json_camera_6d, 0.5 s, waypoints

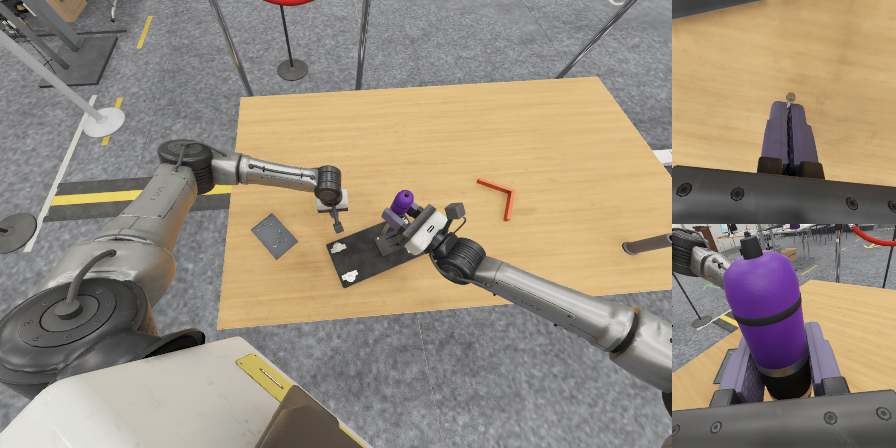R 132 -35 507, -72 -64 26, 69 -67 26, 36. L -5 -41 763, 10 39 92, -99 6 8, 2. Base. Head 34 68. Camera 1510, 0 -37 -93
{"right": {"position": [0.132, -0.035, 0.507], "rotation": [-0.006, -0.364, -0.931, 0.693, -0.673, 0.259], "gripper": 0.036}, "left": {"position": [-0.005, -0.041, 0.763], "rotation": [0.026, 0.919, -0.394, -0.995, 0.062, 0.079], "gripper": 0.002}, "base": [0.000, 0.000, 0.000], "head": [0.592, 1.195]}

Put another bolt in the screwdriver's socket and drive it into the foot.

{"right": {"position": [0.080, -0.067, 0.519], "rotation": [-0.007, -0.364, -0.931, 0.698, -0.669, 0.257], "gripper": 0.000}, "left": {"position": [0.002, -0.038, 0.744], "rotation": [0.296, 0.502, -0.813, -0.788, 0.609, 0.089], "gripper": 0.000}, "base": [0.000, 0.000, 0.000], "head": [0.589, 1.195]}
